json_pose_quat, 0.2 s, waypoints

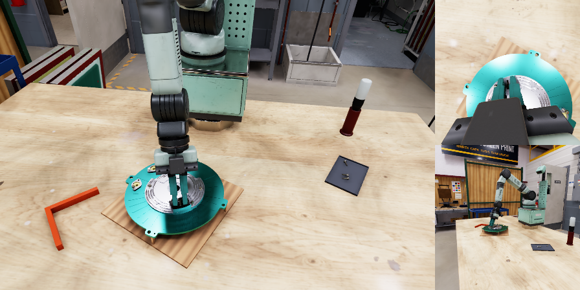R 487 -14 83, 40 12 -91, 29 -96 0, 12. Camera 916 107 600, -78 -6 -62, -11 99 3
{"arm": {"position": [0.487, -0.014, 0.083], "rotation": [0.033, -0.966, -0.144, -0.210], "gripper": 0.012}}

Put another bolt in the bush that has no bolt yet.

{"arm": {"position": [0.486, -0.014, 0.084], "rotation": [0.043, -0.949, -0.141, -0.280]}}
